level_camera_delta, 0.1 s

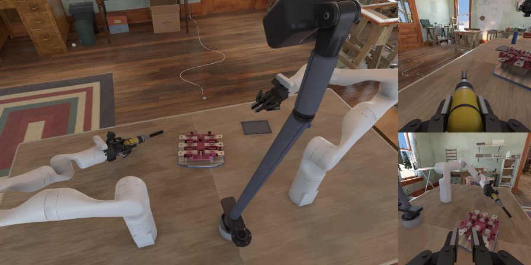R 249 739 886, -85 24 -48, -49 0 87, 18. L -339 909 833, 69 28 67, 70 0 -72, 36. Camera 989, -1 71 70, 100 1 0

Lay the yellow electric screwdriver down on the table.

R500500500 L498512499500500500464
